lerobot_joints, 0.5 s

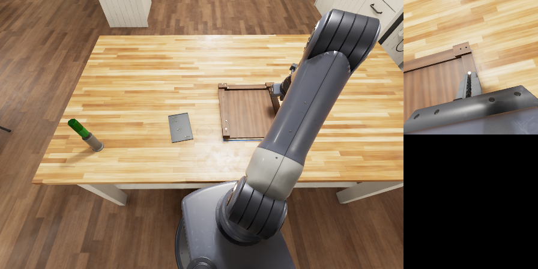R joints 41 53 83 41 19 -67, 539 -345 813, 50 -14 -86, -18 -98 5, 6. Torso joints 471. Base. Camera 7 137 1481, 50 -11 -86, -22 -98 0
{"j1.pos": 40.5, "j2.pos": 53.0, "j3.pos": 83.4, "j4.pos": 41.1, "j5.pos": 19.3, "j6.pos": -67.4, "grip.pos": 5, "t1.pos": 470.6, "forward.pos": 0.0, "left.pos": 0.0, "turn_left.pos": 0.0}

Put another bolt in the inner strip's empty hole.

{"j1.pos": 40.4, "j2.pos": 53.5, "j3.pos": 83.4, "j4.pos": 41.8, "j5.pos": 19.0, "j6.pos": -68.0, "grip.pos": 0, "t1.pos": 470.6, "forward.pos": 0.0, "left.pos": 0.1, "turn_left.pos": 0.0}
